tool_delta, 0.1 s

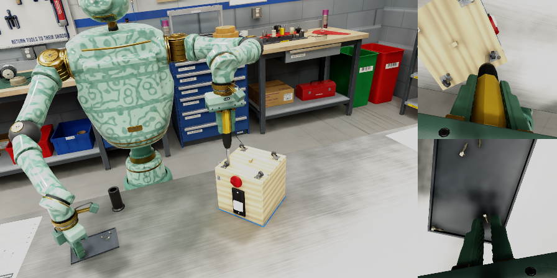R -476 714 674, 0 100 0, 77 0 -64, 11. L 18 413 862, -1 100 1, -96 0 -26, 28. Base. Camera 730, -4 46 89, 100 9 0

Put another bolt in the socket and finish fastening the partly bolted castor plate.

R500500500500500500496 L501500504500500500472 B500500500
